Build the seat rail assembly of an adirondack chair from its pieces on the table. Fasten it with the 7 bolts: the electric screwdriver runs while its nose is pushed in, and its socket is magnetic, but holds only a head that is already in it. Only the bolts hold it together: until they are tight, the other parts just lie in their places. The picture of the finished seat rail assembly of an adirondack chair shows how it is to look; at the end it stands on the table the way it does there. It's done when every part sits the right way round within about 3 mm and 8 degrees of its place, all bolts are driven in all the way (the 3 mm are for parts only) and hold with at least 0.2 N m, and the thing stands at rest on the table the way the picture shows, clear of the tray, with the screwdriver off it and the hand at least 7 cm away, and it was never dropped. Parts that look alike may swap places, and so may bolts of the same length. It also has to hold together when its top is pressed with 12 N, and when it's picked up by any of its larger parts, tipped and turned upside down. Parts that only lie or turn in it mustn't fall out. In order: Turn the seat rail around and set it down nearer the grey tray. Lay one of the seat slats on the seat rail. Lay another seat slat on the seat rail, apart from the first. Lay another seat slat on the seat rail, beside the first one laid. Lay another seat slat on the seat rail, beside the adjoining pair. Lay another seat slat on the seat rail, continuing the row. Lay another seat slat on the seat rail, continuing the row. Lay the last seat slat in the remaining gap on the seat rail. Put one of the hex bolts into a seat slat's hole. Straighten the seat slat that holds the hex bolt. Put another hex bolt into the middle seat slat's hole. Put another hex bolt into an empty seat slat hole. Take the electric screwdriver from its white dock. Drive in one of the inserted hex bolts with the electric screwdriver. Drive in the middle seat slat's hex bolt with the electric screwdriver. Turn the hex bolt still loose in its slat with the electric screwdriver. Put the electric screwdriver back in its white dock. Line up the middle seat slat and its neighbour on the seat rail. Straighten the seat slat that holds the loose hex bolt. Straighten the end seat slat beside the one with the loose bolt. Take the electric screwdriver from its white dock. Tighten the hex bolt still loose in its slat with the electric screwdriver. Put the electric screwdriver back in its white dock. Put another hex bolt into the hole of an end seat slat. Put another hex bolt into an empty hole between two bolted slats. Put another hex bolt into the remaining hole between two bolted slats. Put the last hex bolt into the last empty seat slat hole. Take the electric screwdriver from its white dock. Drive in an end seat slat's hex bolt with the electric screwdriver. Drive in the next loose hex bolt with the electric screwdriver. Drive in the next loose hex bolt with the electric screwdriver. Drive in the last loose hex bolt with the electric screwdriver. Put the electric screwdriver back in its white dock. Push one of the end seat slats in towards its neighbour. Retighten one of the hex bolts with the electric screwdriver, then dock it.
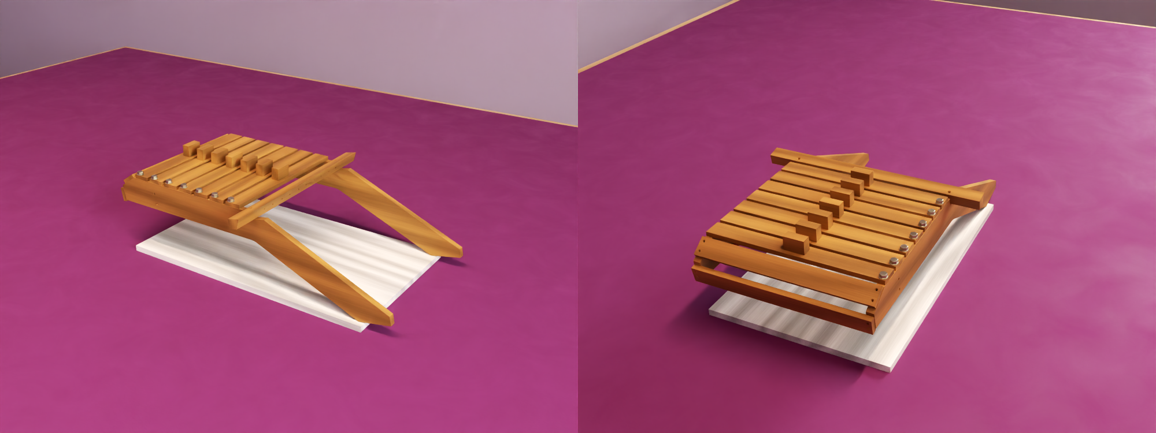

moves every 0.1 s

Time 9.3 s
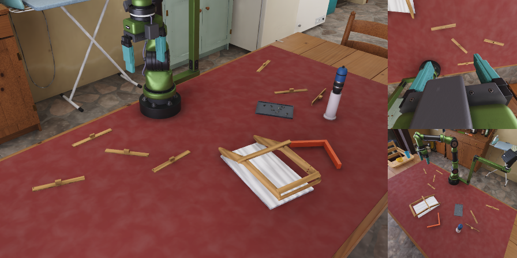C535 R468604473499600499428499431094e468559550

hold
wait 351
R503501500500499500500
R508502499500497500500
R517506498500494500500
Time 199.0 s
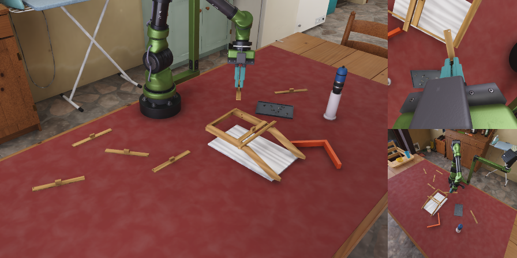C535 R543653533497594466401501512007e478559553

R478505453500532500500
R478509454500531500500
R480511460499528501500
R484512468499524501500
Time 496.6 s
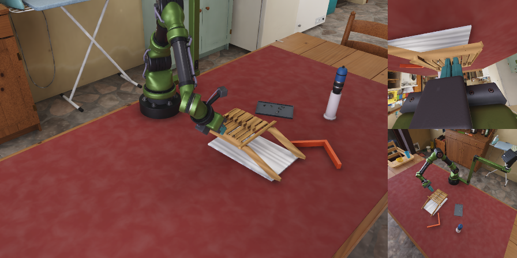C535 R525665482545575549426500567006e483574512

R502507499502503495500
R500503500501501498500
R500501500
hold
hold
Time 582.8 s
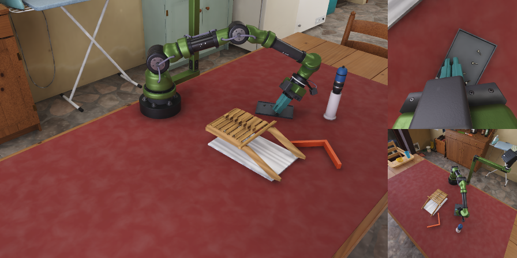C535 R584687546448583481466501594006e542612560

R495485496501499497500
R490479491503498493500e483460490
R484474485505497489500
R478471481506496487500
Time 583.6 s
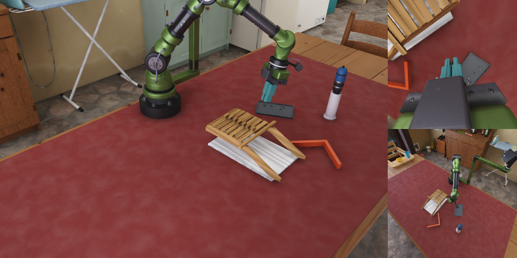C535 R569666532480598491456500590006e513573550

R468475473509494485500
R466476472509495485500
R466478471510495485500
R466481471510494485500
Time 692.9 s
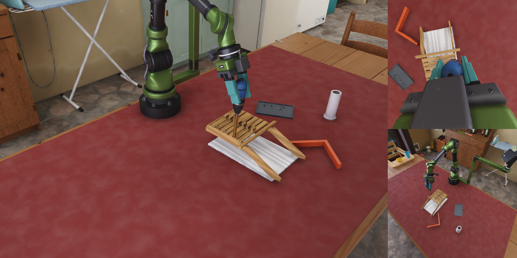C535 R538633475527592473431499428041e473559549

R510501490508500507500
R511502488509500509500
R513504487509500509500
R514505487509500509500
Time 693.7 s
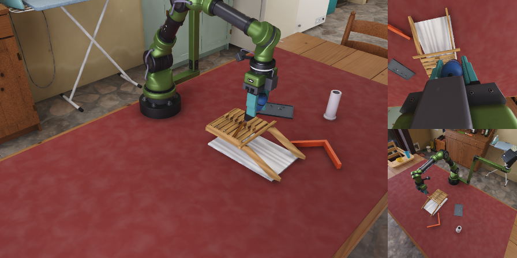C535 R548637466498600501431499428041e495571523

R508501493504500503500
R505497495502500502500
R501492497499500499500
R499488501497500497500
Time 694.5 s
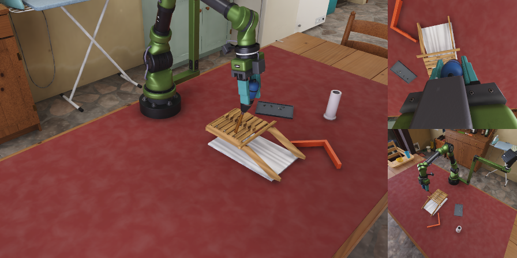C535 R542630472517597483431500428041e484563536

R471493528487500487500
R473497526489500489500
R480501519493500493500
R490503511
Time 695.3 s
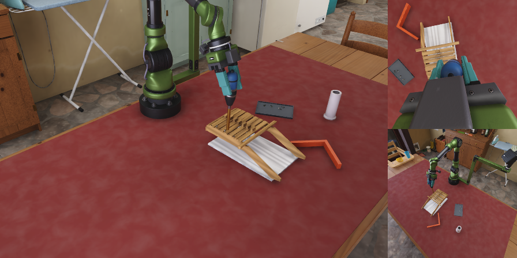C535 R531630482530591470431499428041e468559558

R500499500500500499500
hold
hold
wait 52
R499500501
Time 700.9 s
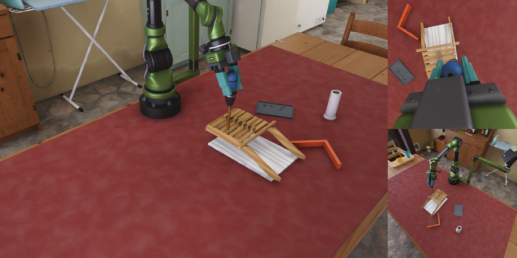C535 R532630482531590470431500428041e467559558

R498501502500500501500
R496501503
R497501503
R498501502
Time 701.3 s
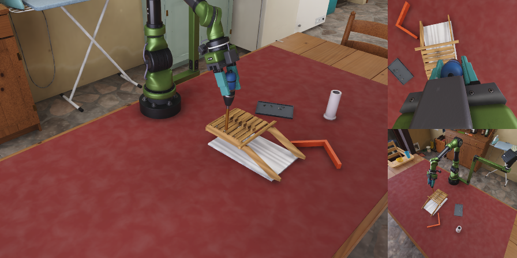C535 R530630483530591470431499428041e467559559

hold
hold
R500499501
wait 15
R499499500
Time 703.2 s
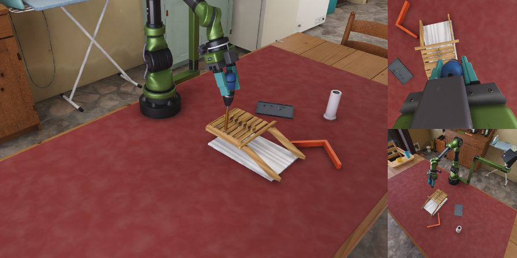C535 R530631483530591470431499428041e467559560

R498499500
hold
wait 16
R500500500
R499501500
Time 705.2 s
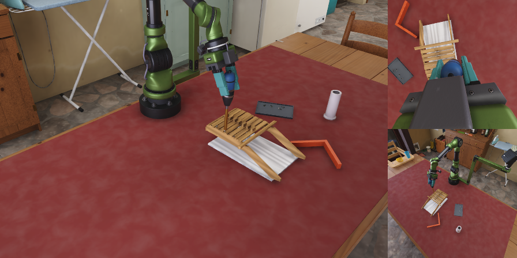C535 R530631483530591470431499428041e467559560

R499502501
hold
R500501500
R500502500
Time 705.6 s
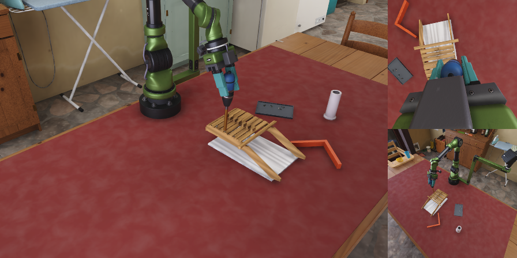C535 R530631483530591470431499428041e466559560

R500503500
hold
R500503500
hold
hold
R500502500
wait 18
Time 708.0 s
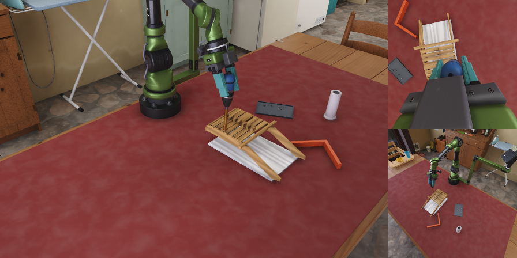C535 R530632483530591470431499428041e467559560

hold
hold
hold
hold
hold
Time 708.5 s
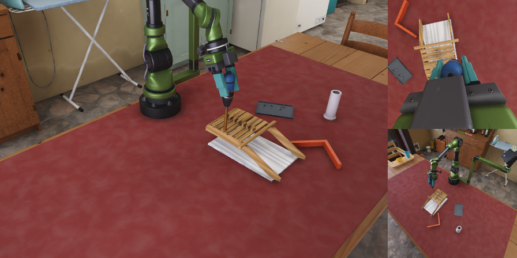C535 R530632484530591470431499428041e467559560

hold
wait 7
R497501501499500499500
R494500503497500497500
R492499505496501495500
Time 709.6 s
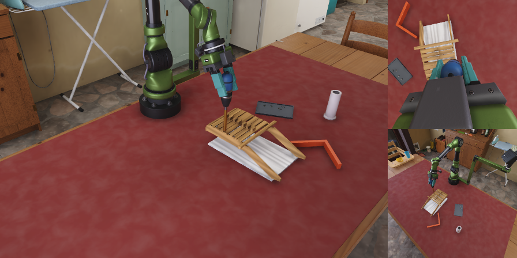C535 R529632484532589468431500428041e465559562

R491498505497501495500
R492498505497500496500
R493499505497500496500
R496500504498500497500
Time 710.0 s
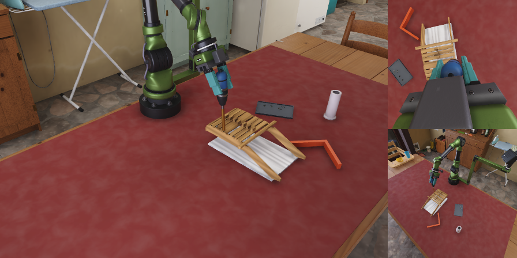C535 R525632486538585464430501428041e461560568

R498500502
R499501501
R500501501500500500500
hold
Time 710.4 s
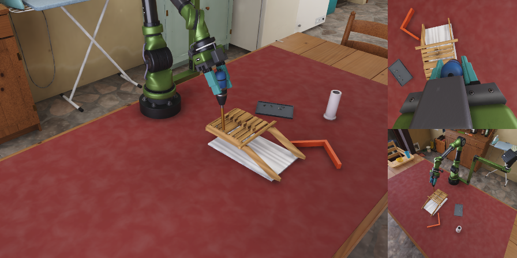C535 R525632487539584463430501428041e460560569

R500503500
R501503499501500500500
R504503498502500502500
R506502496503500503500
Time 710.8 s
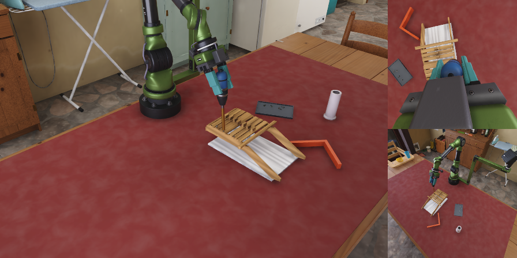C535 R525632486537586464430500428041e461560568

R506503496503500504500
R507503496503500504500
R507503495503500504500
R506502495503500504500
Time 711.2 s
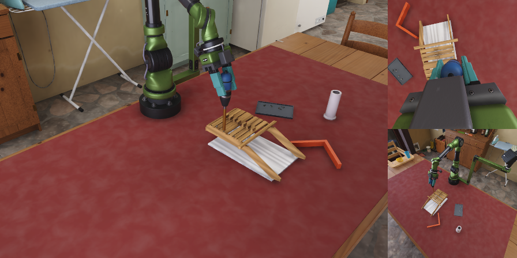C535 R528632484533589468430500428041e465559563

R505502496502500503500
R504502498501500502500
R502502499
hold
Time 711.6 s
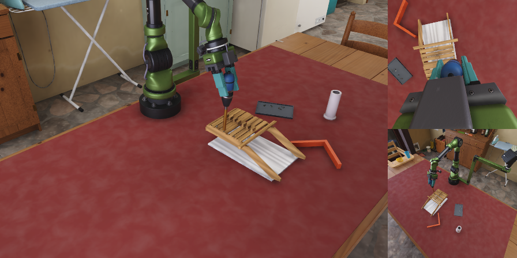C535 R529632483529591470430499428041e467559560

hold
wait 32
R500500500
R499498500
R499497500
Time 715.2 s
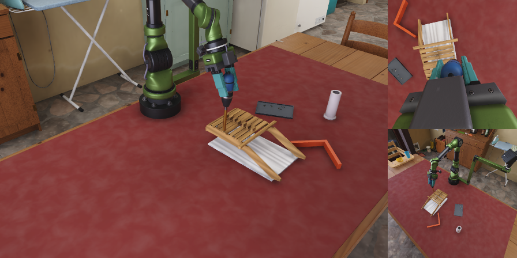C535 R529632483530591470430499428041e466559560

R501497500
hold
R502499500
hold
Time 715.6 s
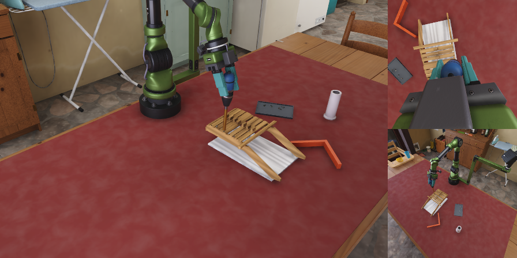C535 R529631484529591470430499428041e467559560

hold
hold
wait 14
R501499500
R502499500
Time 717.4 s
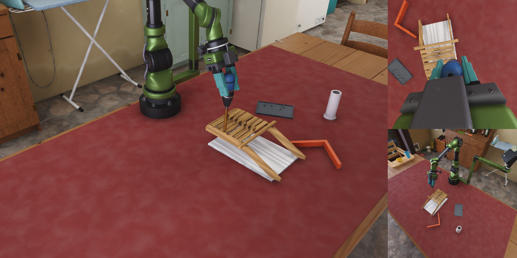C535 R530631483530591470430499428041e467559560

hold
hold
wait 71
R499500500
R499501500
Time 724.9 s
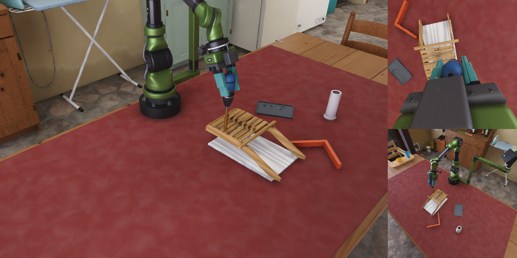C535 R530632483530591470430499428041e467559560

R499501500
hold
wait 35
R500498501
hold
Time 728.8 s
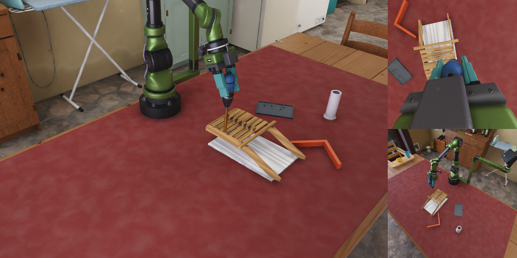C535 R530632483530591470430499428041e467559560

R500498500
hold
hold
R501500500
hold
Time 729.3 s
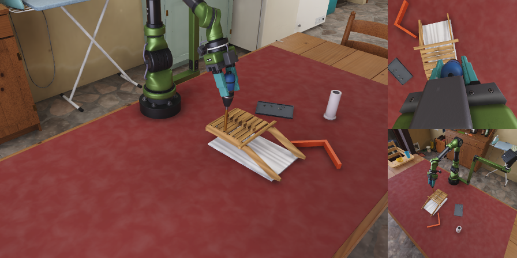C535 R530632483530591470430499428041e467559560

R500499500
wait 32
R500499499
R501499499
hold
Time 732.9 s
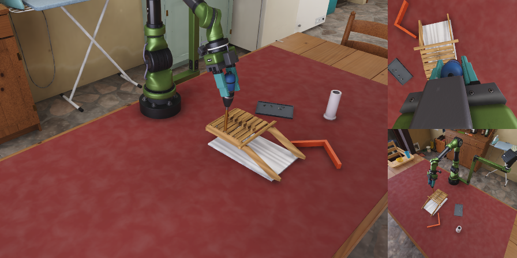C535 R530632483530591470430499428041e467559559

R500499500
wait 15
R500500500
R501501500
hold
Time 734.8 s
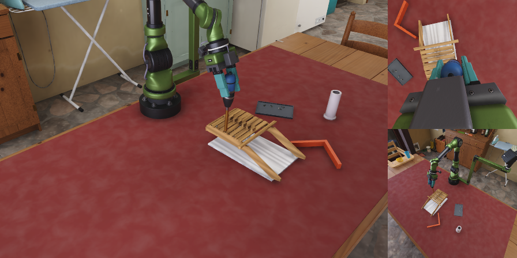C535 R530632483530591470430499428041e467559559

R500501501
hold
hold
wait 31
R500500500
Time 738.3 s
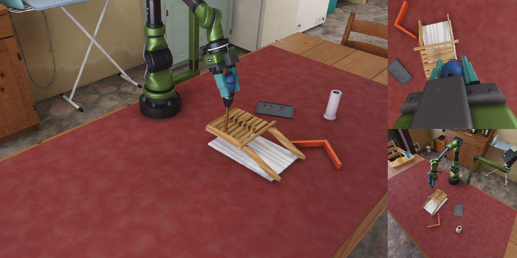C535 R530632483530590469430499428041e467559559

R500499499
R500499499500500500500
R500498500
hold
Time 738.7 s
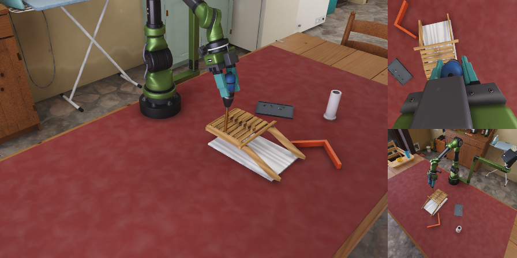C535 R530632483530591470430499428041e467559559

hold
R500499500
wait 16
R501499501
hold
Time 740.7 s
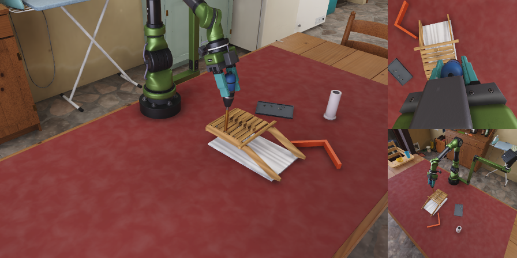C535 R530632483530590469430499428041e467559559

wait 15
R499499500
hold
R499498500
hold
hold
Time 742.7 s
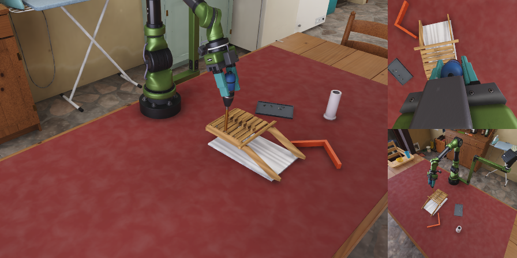C535 R530631483530590469430499428041e467559560

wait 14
R500500500
R500502500
R500503500
hold
